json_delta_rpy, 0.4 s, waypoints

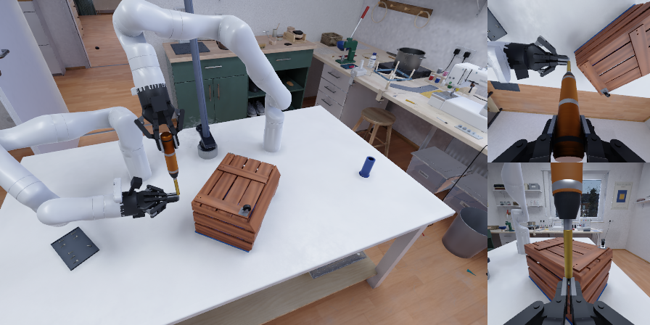R 417 -222 183, 0 99 -16, 100 0 0, 3. L 415 -198 398, 48 7 -88, -15 99 0, 31. Camera 1016 -216 807, -71 29 -64, 36 93 3

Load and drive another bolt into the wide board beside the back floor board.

{"right": {"position": {"x": 0.0, "y": -0.1, "z": 1.9}, "rotation": {"roll": 0.4, "pitch": 0.0, "yaw": 0.1}, "grip": 0.20}, "left": {"position": {"x": 0.2, "y": 0.1, "z": 1.5}, "rotation": {"roll": 0.2, "pitch": 0.5, "yaw": -0.3}, "grip": 0.01}}
